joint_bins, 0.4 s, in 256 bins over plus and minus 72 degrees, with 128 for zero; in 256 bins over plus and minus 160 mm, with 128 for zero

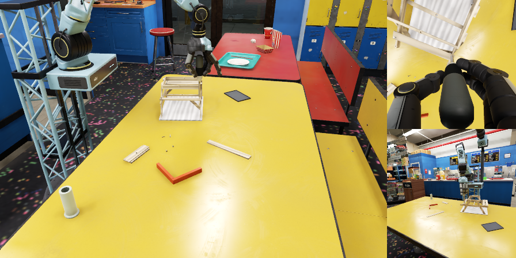R joints 19 28 32 112 -19 45 -1, 656 75 248, 1 2 -100, 91 42 2, 25, tips 0 -22 175, 30 17 178, 0 26 178, -30 95 177. Torso joints 510. Base. Camera 826 -1326 729, -12 86 -49, 99 14 -1

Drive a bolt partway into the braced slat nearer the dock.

122 126 120 129 132 126 152 16 128 128 128 128 128 128 128 128 128 128 128 128 128 128 128 128
